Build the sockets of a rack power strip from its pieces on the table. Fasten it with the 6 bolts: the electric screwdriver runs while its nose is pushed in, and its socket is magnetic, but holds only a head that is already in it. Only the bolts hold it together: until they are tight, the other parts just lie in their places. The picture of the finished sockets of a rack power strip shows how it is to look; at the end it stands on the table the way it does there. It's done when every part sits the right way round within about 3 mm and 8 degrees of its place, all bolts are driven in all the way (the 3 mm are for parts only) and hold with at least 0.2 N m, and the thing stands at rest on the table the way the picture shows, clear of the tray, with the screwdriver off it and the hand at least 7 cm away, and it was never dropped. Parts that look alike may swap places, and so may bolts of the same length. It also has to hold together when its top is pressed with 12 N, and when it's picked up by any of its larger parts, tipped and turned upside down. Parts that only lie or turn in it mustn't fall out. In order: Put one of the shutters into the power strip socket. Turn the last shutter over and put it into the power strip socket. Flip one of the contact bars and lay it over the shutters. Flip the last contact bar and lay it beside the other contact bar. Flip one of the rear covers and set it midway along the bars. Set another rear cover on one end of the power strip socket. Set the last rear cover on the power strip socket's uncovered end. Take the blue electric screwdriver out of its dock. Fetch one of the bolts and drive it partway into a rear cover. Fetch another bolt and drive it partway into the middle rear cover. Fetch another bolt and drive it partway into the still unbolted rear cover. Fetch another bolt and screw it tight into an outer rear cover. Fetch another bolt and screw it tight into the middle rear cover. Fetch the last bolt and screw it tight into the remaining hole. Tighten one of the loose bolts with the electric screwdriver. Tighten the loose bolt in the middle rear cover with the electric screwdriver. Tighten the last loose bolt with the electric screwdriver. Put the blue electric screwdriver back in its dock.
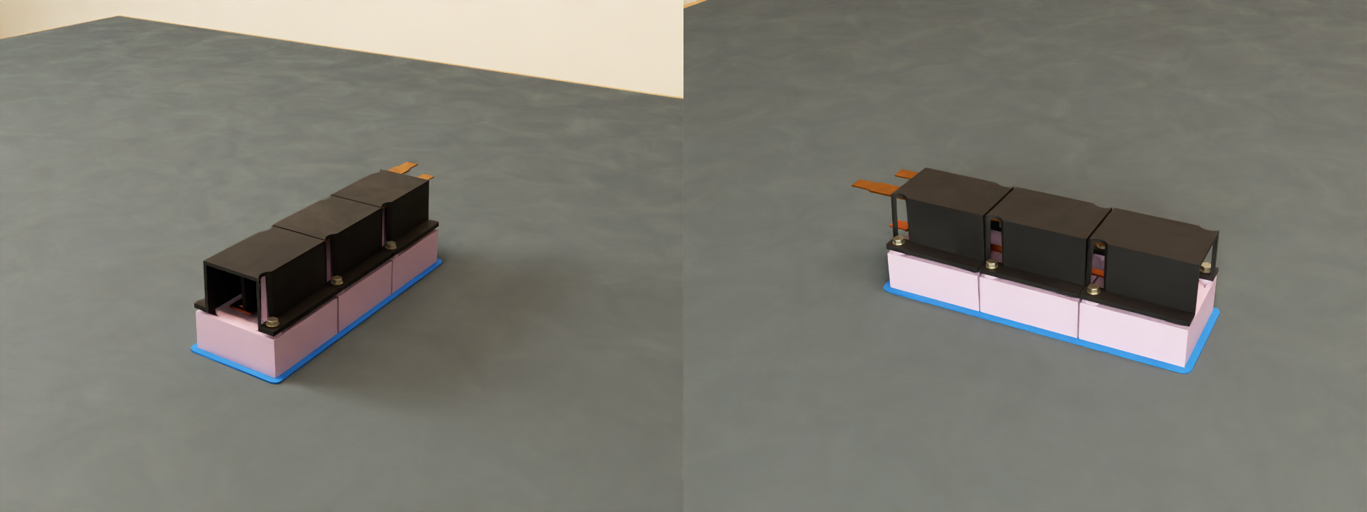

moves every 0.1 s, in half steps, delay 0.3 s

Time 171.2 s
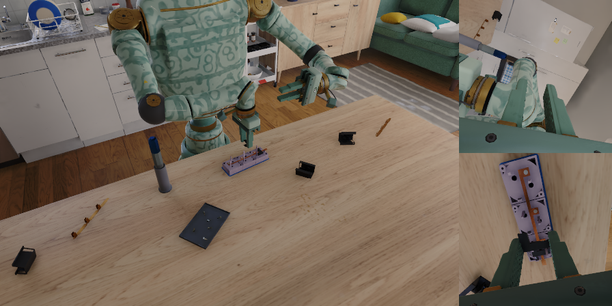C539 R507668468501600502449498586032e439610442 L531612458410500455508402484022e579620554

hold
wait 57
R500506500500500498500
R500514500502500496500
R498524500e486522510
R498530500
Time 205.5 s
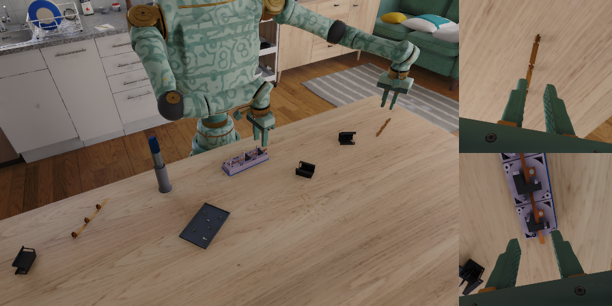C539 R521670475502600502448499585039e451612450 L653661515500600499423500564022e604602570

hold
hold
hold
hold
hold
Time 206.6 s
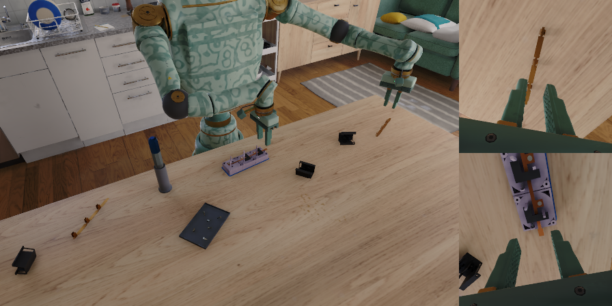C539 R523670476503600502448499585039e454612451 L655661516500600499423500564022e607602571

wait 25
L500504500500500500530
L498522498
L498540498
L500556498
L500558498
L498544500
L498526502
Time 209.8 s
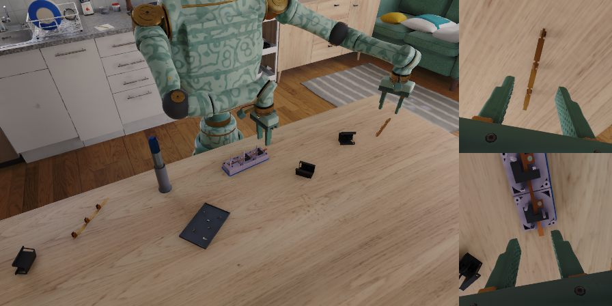C539 R523670476503600502448499585039e454612451 L655667515500600499423500564052e606604570

L498512502
hold
hold
hold
hold
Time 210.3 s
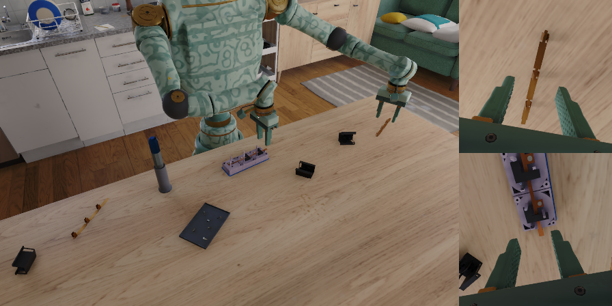C539 R523670476503600502448499585039e454612451 L655676515500600499423500564052e604608567

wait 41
L500498500500500500468
L500506502
L500520502
L498534502
L496542502
L498540504500500498500
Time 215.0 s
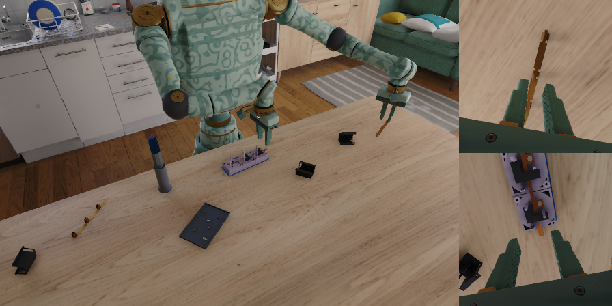C539 R523670476503600502448499585039e454612451 L655677515500600499423500564020e604608567

L498532502
L500522502
L500514500
L500506498
hold
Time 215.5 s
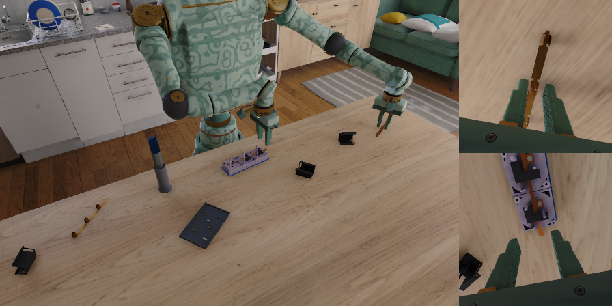C539 R523670476503600502448499585039e454612451 L654687516500600499423501564020e602612564

hold
L500498500500500500495
hold
hold
L500498500500500500497
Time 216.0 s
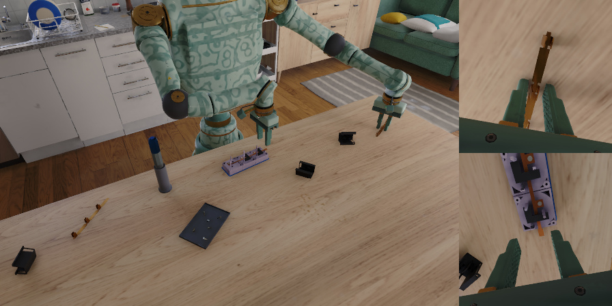C539 R523670476503600502448499585039e454612451 L654689516500600499423501564016e601613563

hold
hold
L498500500500500500488
hold
hold
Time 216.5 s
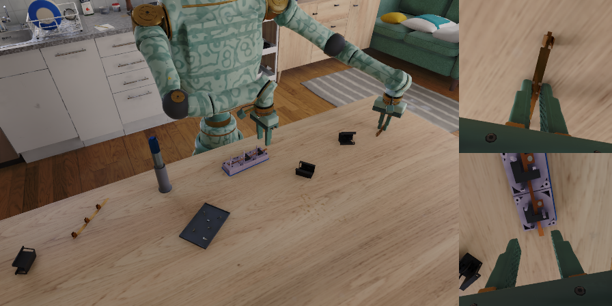C539 R523670476503600502448499585039e454612451 L655688516500600500423500564012e601613562

L500498502
hold
hold
hold
hold
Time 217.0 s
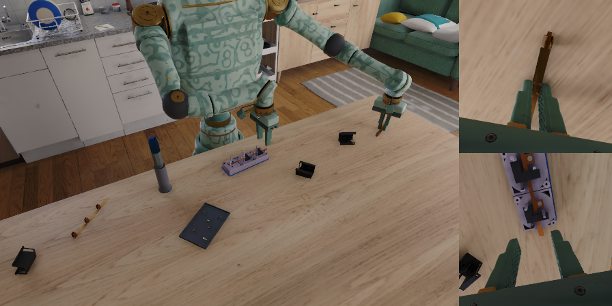C539 R523670476503600502448499585039e454612451 L654689516500600500423500564009e601613562

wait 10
R498498502500500498497 L500494500
R494492504502496494507 L498480500
R490484508504492490500 L496460500
R486476512506490484500 L488440496498496504500
R484470514507486478500 L476432487498490510500
R482466516507486476500 L453442471496482518500
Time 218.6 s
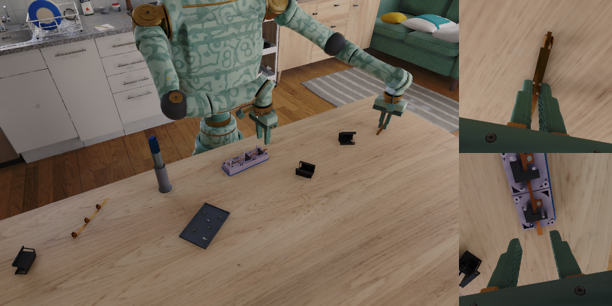C539 R523669476505600503446500584036e452612450 L654686516501600500423501564009e602612563

R482468514507486478500 L433454458495476524500
R484468514507484478500 L425462454495472526500
R484468512507484476500 L425464456495472528500
R484468506505486476500 L423464456493472528500
R486468500505488476500 L423462456495472528500
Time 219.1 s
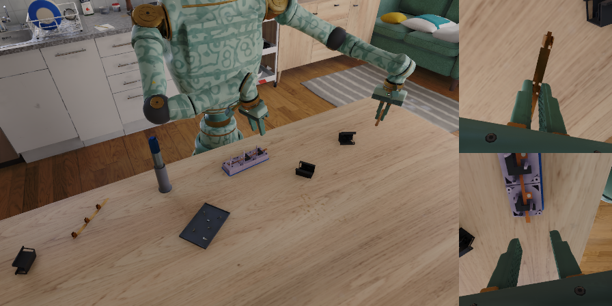C539 R518660480524596511437507577036e440613448 L643671509488599495415492552009e604608568

R490468496505488476500 L423462456497474530500
R494468492505486476500 L425462454497474532500
R496468488503486476500 L425462452499474532500
R496468486503488474500 L425460452501474530500
R496466484503488474500 L425458454501474530500
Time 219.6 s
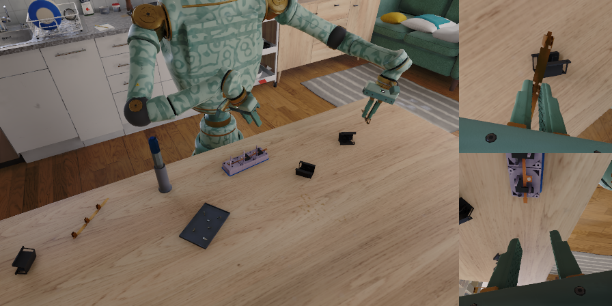C539 R515652481543588520430518569036e425615447 L623662497466593485409471530009e605607568

R498466484501488474500 L425460458501476532500
R498466482501490474500 L423460458503476534500
R498468482501490474500 L423460458505478532500
R496466482501490474500 L425460456505478532500
R496464482501490474500 L427462456505480534500e488518480
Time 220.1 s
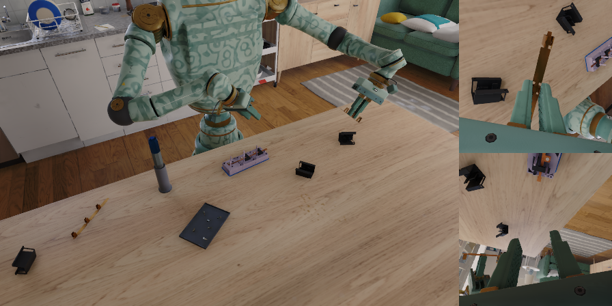C539 R514643477560575529429534561036e412614449 L602652486446581476416447509009e605607565

R496464482499490472500 L427462458505480534500
R496464482499492472500e468504515 L425462458507482534500
R496464482499492474500 L427462458509484534500
R498464480499492472500 L429460456509484534500
R499466476499492472500 L431458458509484534500
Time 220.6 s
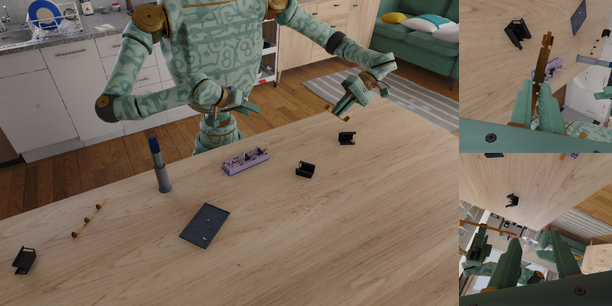C539 R513633471574558535434551555036e402613451 L582642474430564468436424490009e602610561

R499466474499492472500 L429460458511486534500
R501466468499494472500 L429460456511488536500
R505464462497496472500 L429458454511488536500
R509462456497496472500 L429458454511490536500
R511462452497496472500 L429458458511492534500
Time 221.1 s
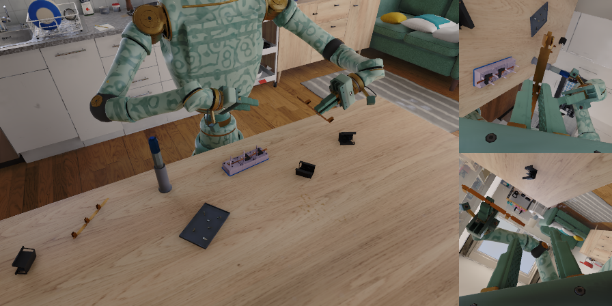C539 R513623465583538540445567550036e396614454 L562631462418543463465410475009e599615554

R511464448497496472500 L429458460513492534500
R511464448497498472500 L429460462513492536500
R511464448497498470500 L429460460513494536500
R511466452497498472500 L435462461513494534500
R507472462498498478500 L449470467509494526500
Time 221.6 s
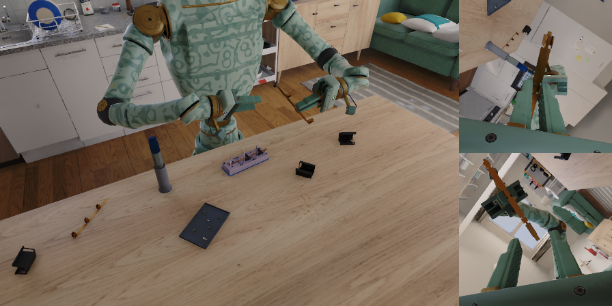C539 R515613452589517543462580547036e400618456 L542619450411519459498408462009e592620544

R503480476498500486500 L470480479506496518500
R502488488 L486490490
R500496498500500498500 L496496498
hold
hold
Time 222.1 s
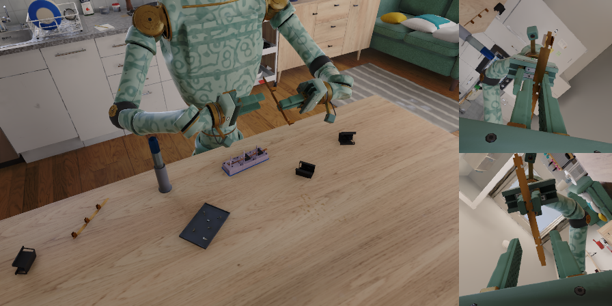C539 R517606442590500544478587544036e408623457 L529611442410501457521414454009e584624536

R500500500
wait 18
R504498504500500500488
R516498508
R526498511502500502500
R532498515
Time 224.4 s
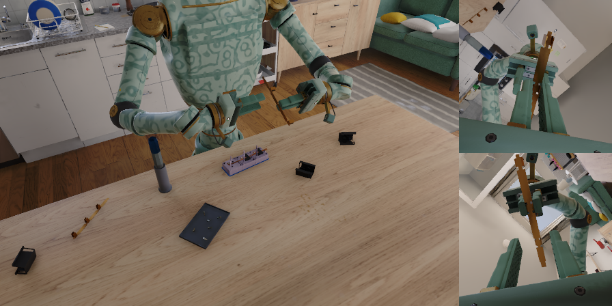C539 R517606441590500544478587545036e409623457 L529611442410501457521414454009e583624535

R532498515
R528498513
R520500512
R514500510
R508500506
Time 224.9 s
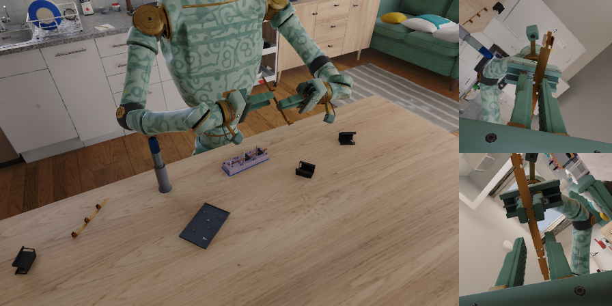C539 R525606445590500545478586545024e414624456 L529611442410501457521414454009e583624535

hold
R500498502
R500498502500500500476
hold
hold
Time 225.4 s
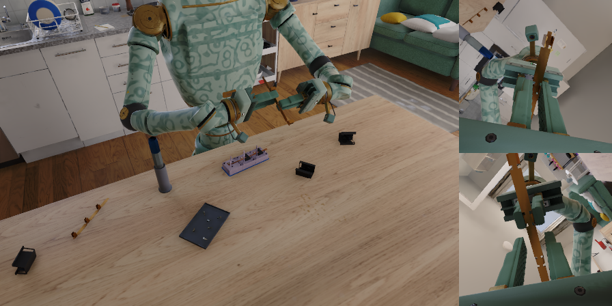C539 R528606446590500544478586545024e417624456 L529611442410501457521414454009e583624535

hold
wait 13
L500500502500500502516
hold
L498498500
L498498500
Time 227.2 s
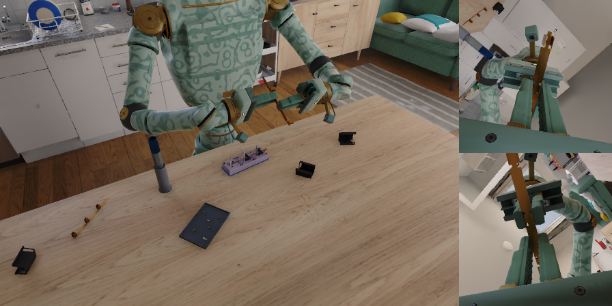C539 R528606446590500544478586545010e417624456 L529611442410501456521414454012e583624535

R494500498 L500500502
R476502491500502502500e476490497 L506500504
R462508485500504508500 L510498506
R468522495500508518500 L514498510
R482534506501512528500 L518500512
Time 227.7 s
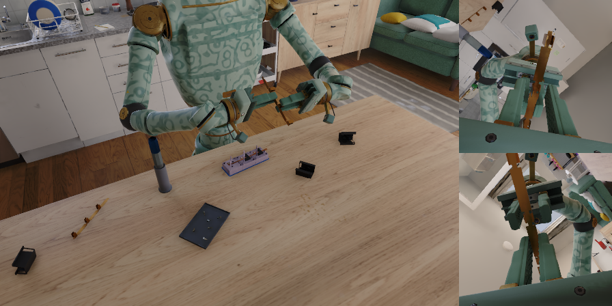C539 R527606446590500544477586546010e416624456 L529611442410500457522414454025e583625535

R494540516501514534500 L522500511
R498540518501516534500 L522500511
R496540518501516534500 L520500512
R494542518501516534500 L522500511
R494542518499514534500 L522500511
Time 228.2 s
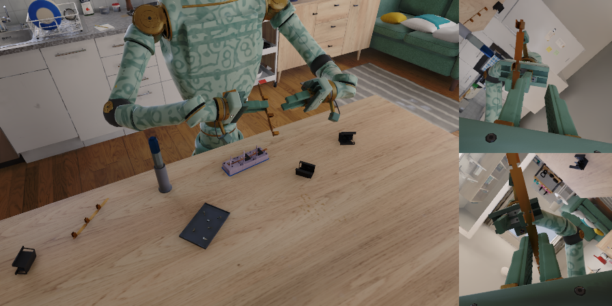C539 R521614446591520535464579549010e405619454 L534611444410500456522414454025e585624538

R494538518501514534500 L518498510
R494538518501516536500 L514498508
R492540518501516536500 L510498506
R492540518501516534500
R492540518501516534500
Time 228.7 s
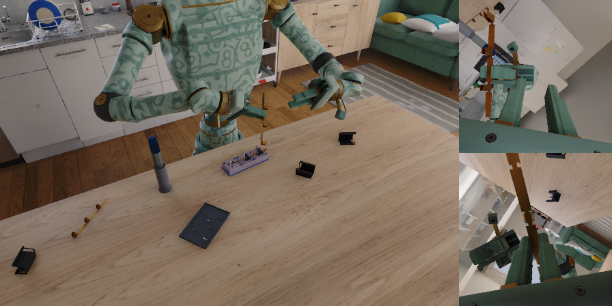C539 R520626451585548522448565556010e402611450 L539611447410500456522414454025e588623541

R492540518501516536500
R492540518501516536500
R492538520501516534500
R490538520501514534500
R490538520501514536500
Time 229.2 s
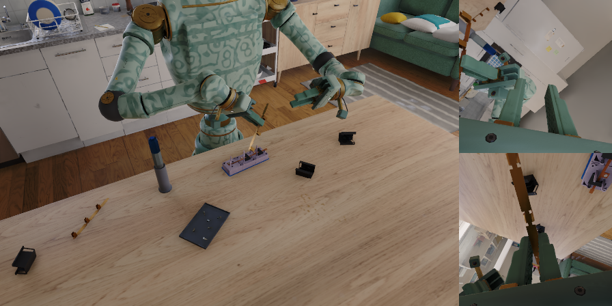C539 R518637456567573511439546565010e408608446 L540611447410500456522414454025e588623541

R490536520501516536500
R490536520501516534500
R490536520501516534500
R492536520501516536500
R492536520501516536500
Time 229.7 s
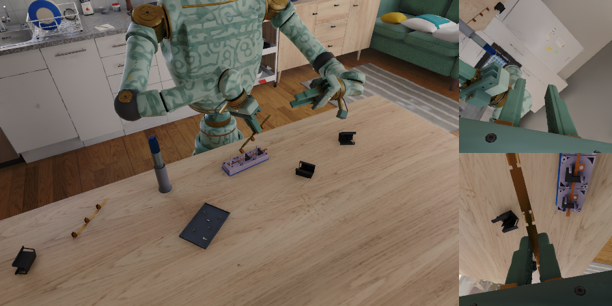C539 R516647461542591504438526574010e422606442 L540611447410500456522414454025e588623541

R491534522501516534500
R490538520501514532500
R494548518501510526500
R496554514500508518500
R496546508500504508500
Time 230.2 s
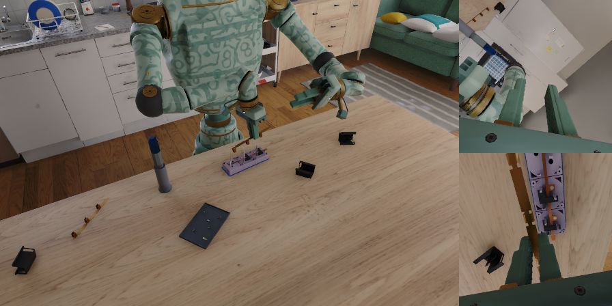C539 R514658466511599500445506583010e438603441 L540611447410500456522414454025e588623541

R498530502
R498516500
hold
hold
hold
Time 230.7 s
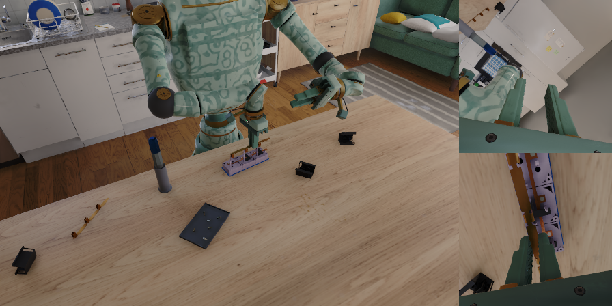C539 R513669468500600501448499585010e445606444 L540611447410500456522414454025e588623541

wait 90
R498506500498500500500
R498514500496500498500
R500522500496500498500
R498524500
R498520500
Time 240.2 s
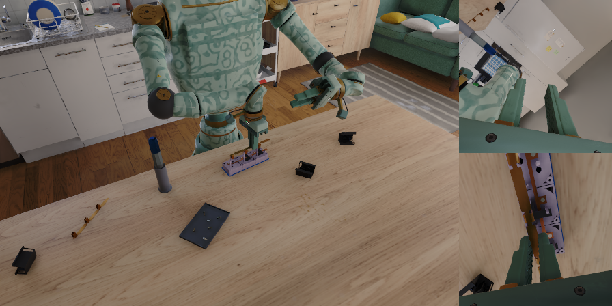C539 R513670468500600500448500585010e445607445 L540611447410500456522414454025e588623541

R496512498
R496508498
hold
hold
hold
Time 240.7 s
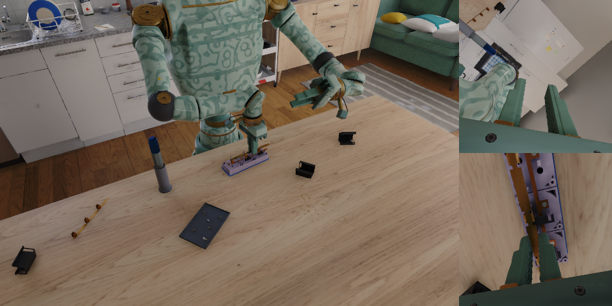C539 R512675468501600498448502585010e444610446 L540611447410500456522414454025e588623541

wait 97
R500502502
hold
hold
hold
hold
hold
hold
hold
hold
hold
hold
hold
hold
hold
hold
hold
hold
hold
hold
hold
hold
hold
hold
hold
hold
hold
hold
hold
hold
hold
hold
R498498500500500500514
R498498500500500500508
hold
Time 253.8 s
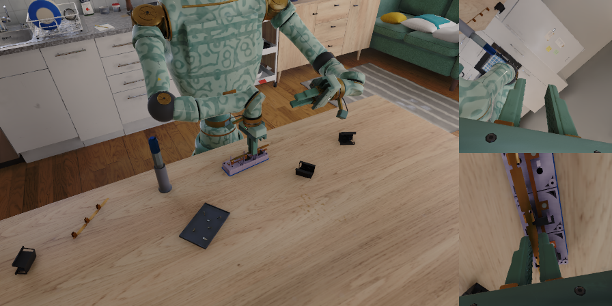C539 R512676468501600498448502585010e444611447 L540611447410500456522414454025e588623541

hold
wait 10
R500492500
R500480500e498496498
R500460500 Le494504498
R502448498
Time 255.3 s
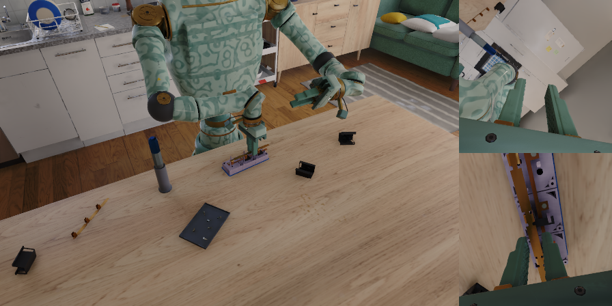C539 R512676468501600498448502585018e444610446 L540611447410500456522414454025e588623541

R502450498
R500464500
R500482502
hold
hold
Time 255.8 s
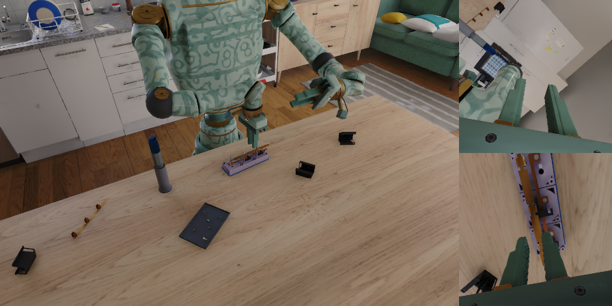C539 R512666467501600498448502585018e444605444 L540611447410500456522414454025e587624541

hold
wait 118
R498498500500500500534
R490496492500506500500
R476492479500514500500
R459486461500524500500
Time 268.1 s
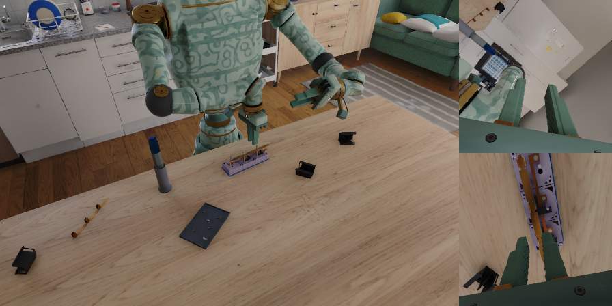C539 R512664468501600498448502585018e445604443 L540611447410500456522414454025e587624541

R449480447500532500500
R443476441500536500500
R441476437500536500500
R441476435500538500500
R441476437500538500500
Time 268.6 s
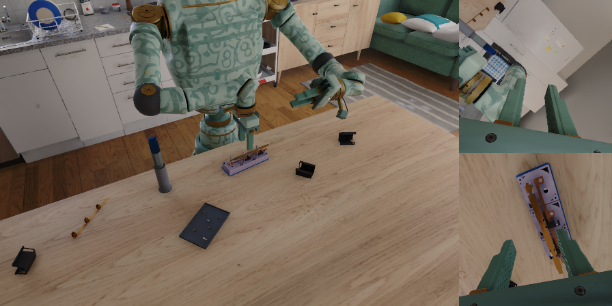C539 R504661460501600498463502593052e435601440 L540611447410500456522414454025e587624541

R439478439500536500500
R437482443500536500500
R435482445500538500500
R435486451500536500500
R433490454500536500500
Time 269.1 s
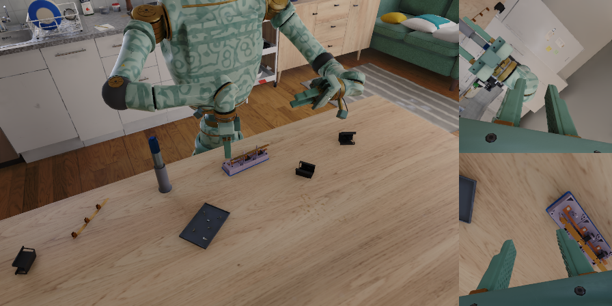C539 R488655443501600498497502600052e416593437 L540611447410500456522414454025e587624541

R433492456500538500500
R431494458500538500500
R429498464500536500500
R427500466500536500500
R427500466500538500500
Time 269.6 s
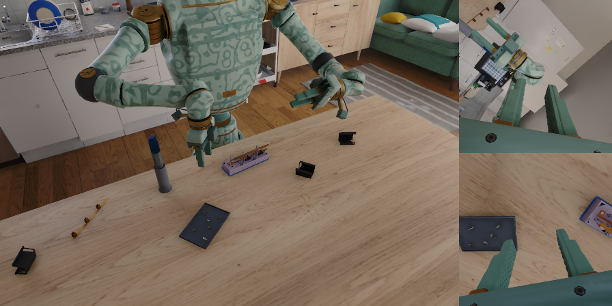C539 R470651429501600498532502595052e399588441 L540611447410500456522414454025e587624541

R425500466500538500500
R425502466500536500500
R423502466500536500500
R423504466500536500500
R423506468500538500500
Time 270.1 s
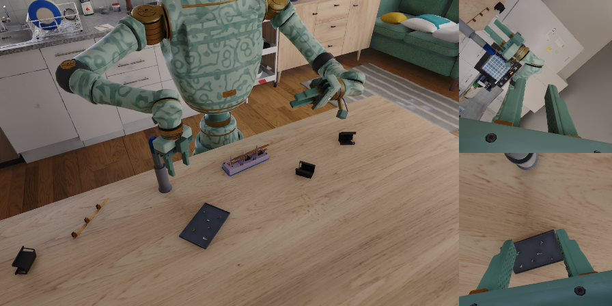C539 R450651419501600498562501578052e385584447 L540611447410500456522414454025e587624541

R425506472500538500500
R425506476500536500500
R423510478500536500500
R422512480500536500500
R420516482500538500500
